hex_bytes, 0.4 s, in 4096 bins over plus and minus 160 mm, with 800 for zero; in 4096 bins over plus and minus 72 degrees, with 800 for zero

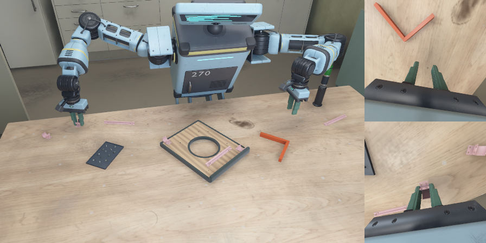R -494 818 1082, 0 100 -1, -99 0 14, 21. L 484 745 1072, 0 100 0, -18 0 98, 33. Base. Camera 876, -1 60 80, 100 1 0

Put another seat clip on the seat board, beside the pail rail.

90F51972B8057FB58DDC7800800800800800800B2D800800800
